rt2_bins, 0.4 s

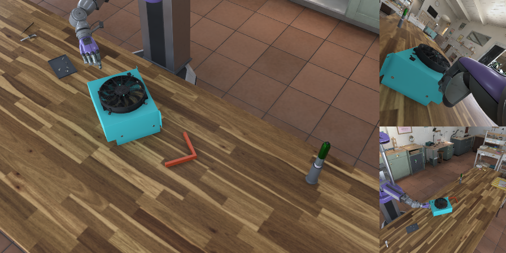R 627 297 163, 16 38 -91, 49 77 41, 0, tips 21 44 81, 18 50 119, 6 36 86, -9 31 78, -20 32 71. Base. Camera 1449 1380 1344, -51 -37 -77, -59 81 0

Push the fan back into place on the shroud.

0 122 174 140 149 98 174 255 128 128 128 128 128 128 128 128 128 128 128 128 128 128 128 128 128 128
